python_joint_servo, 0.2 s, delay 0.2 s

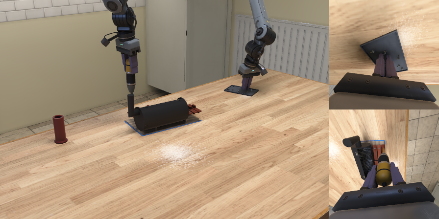R joints 63 80 -118 122 -39 -23 28, 221 -353 222, -1 12 -99, -100 0 1, 35. L joints 29 32 -76 62 -59 -31 -89, 293 278 24, -24 8 -97, -30 -95 -1, 8. Torso joints 666. Base. Camera 1435 -1183 647, -71 59 -38, 64 77 -1
right.servo_j([1.104, 1.390, -2.058, 2.121, -0.676, -0.404, 0.490])
right.gripper.move(0.035)
left.servo_j([0.514, 0.562, -1.331, 1.079, -1.037, -0.534, -1.561])
left.gripper.move(0.008)
torso.move(0.666)
base.move(0.000, 0.000, 0.000)

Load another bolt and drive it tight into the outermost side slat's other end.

right.servo_j([1.097, 1.396, -2.061, 2.129, -0.663, -0.418, 0.482])
right.gripper.move(0.000)
left.servo_j([0.513, 0.548, -1.338, 1.045, -1.016, -0.525, -1.582])
left.gripper.move(0.009)
